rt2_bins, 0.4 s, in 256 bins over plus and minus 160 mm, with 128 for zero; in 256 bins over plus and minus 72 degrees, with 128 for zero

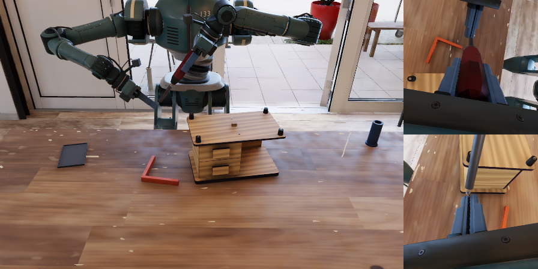R 397 -114 225, 0 76 -64, 91 27 31, 2. L 390 1 365, 0 -58 -82, -100 0 0, 31. Base. Camera 1442 70 753, -85 -1 -53, -2 100 0

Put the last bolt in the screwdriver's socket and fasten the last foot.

0 127 131 133 128 128 128 254 128 128 128 128 128 128 255 128 128 128
